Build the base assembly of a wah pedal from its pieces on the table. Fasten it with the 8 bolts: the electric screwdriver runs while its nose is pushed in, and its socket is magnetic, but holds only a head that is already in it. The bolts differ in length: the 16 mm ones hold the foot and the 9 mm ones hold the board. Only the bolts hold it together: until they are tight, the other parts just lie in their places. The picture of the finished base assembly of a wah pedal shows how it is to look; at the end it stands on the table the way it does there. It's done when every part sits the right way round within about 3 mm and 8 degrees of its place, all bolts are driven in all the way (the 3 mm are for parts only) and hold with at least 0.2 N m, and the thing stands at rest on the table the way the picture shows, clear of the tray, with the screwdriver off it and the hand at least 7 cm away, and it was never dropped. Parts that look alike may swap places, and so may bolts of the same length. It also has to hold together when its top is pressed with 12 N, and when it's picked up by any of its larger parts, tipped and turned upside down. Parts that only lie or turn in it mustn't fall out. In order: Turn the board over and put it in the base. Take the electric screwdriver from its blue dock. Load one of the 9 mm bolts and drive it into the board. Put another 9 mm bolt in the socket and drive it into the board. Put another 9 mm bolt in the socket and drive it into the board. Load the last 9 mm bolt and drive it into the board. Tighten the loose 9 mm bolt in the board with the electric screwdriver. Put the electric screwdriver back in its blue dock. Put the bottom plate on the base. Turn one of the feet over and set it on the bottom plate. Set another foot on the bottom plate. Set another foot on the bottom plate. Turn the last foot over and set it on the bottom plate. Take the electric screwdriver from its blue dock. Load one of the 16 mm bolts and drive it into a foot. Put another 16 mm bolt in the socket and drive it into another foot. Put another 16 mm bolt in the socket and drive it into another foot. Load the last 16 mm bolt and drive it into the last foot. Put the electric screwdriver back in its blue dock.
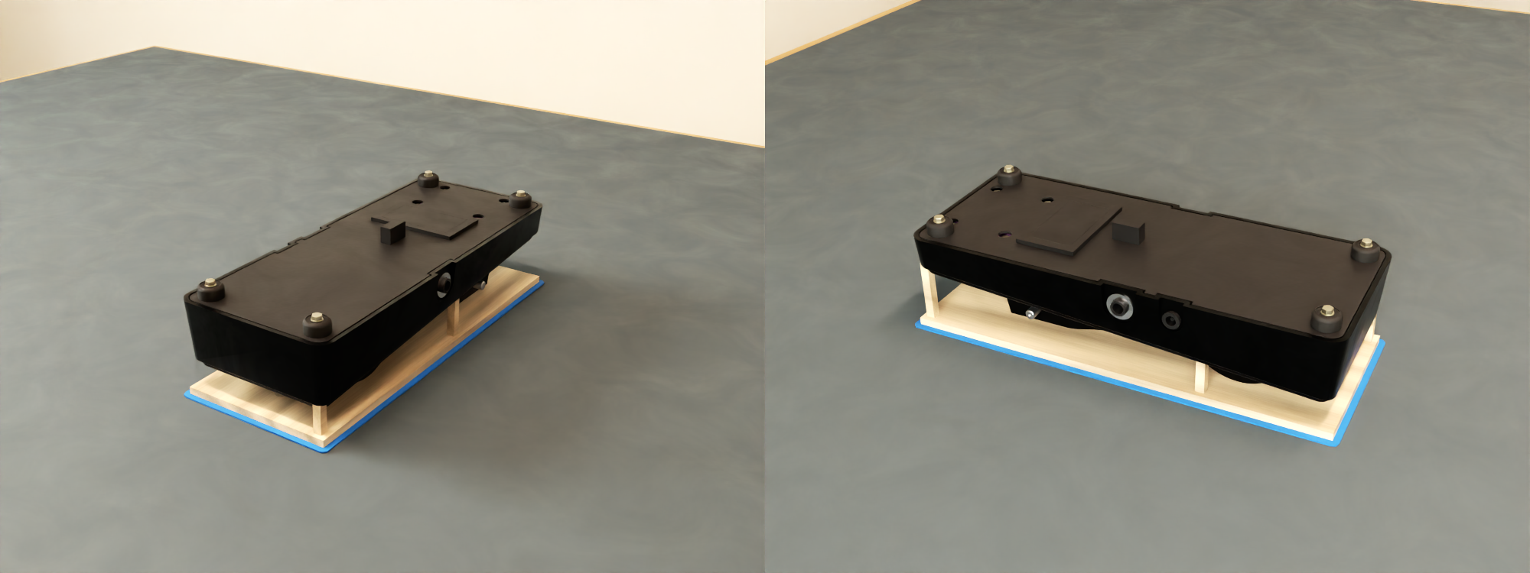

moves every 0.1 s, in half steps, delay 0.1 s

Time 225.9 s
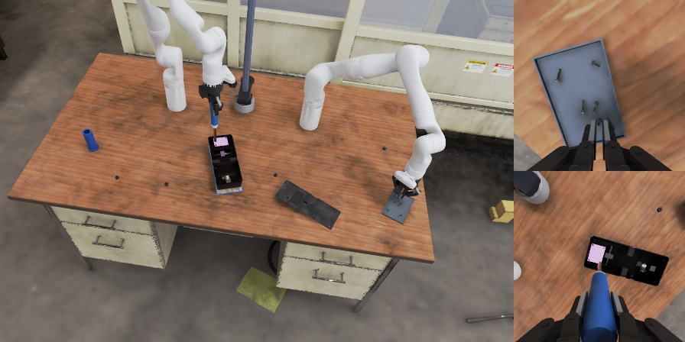C551 R474776548500600501548501412030e414672593 L672836498500600499430500572007e652709557

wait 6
L502500502500506500500
L506502504500516500500
L512506507500524500500
L514508507500530500500
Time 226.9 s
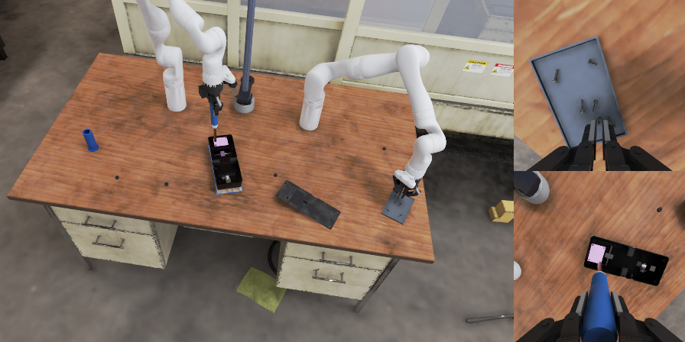C551 R474776548500600501548501412030e414672593 L673836499500600499436500577007e653709558

L514506507500528498500
L510504505500520498500
L504502502502512500500
hold
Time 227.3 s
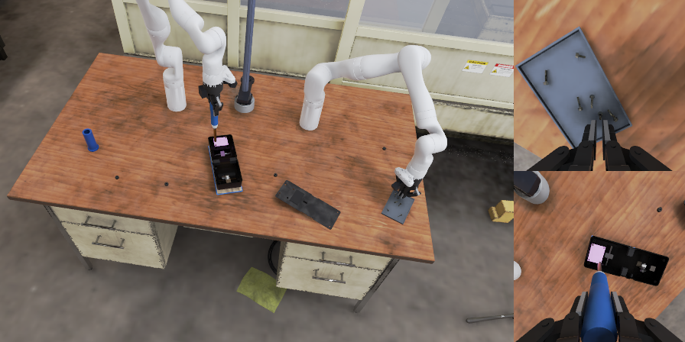C551 R474776548500600501548501412030e414672593 L676837500500600500451500587007e656711560

L502500500500502500500
hold
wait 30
L500502500500498500500
L498508500500492500500
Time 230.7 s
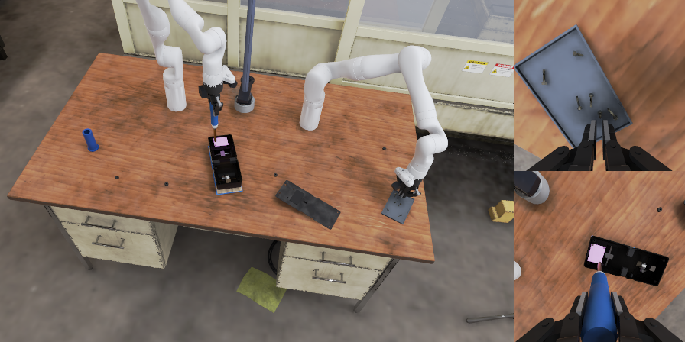C551 R474776548500600501548501412030e414672593 L676837500500600500452500587007e656711560

L498512502500488502500
L498514502
L500512502
hold
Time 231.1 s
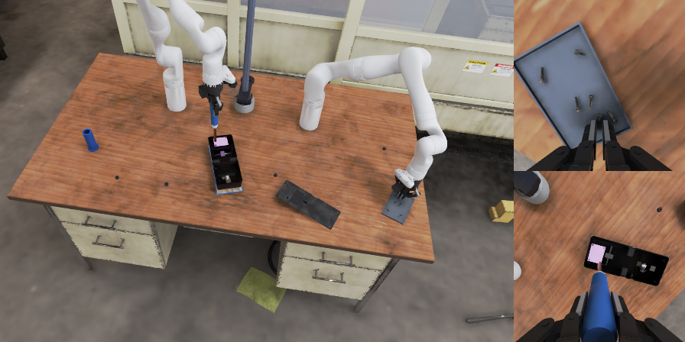C551 R474776548500600501548501412030e414672593 L676840500500600500447500585007e656712559

hold
hold
hold
hold
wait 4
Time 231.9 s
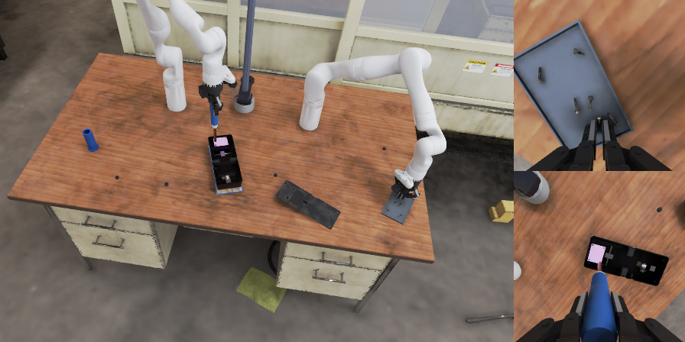C551 R474776548500600501548501412030e414672593 L675840500500600500447500585007e656712559

hold
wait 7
L500500500500498500497
hold
hold
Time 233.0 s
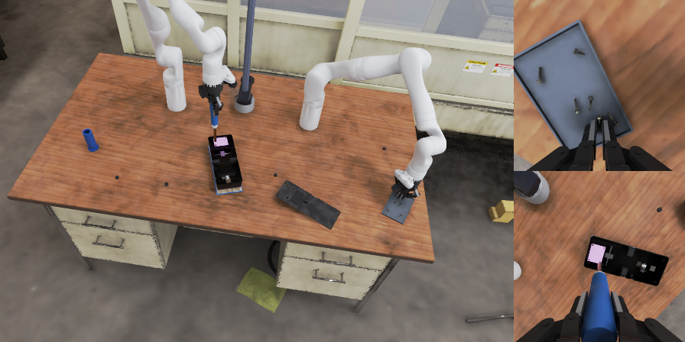C551 R474776548500600501548501412030e414672593 L675840500500600500446500584002e656712559

hold
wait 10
R502498498500502500500 L500498500
R517498493500510496500 L498484500500502500500
R535498484499520492500 L490470499500504502500
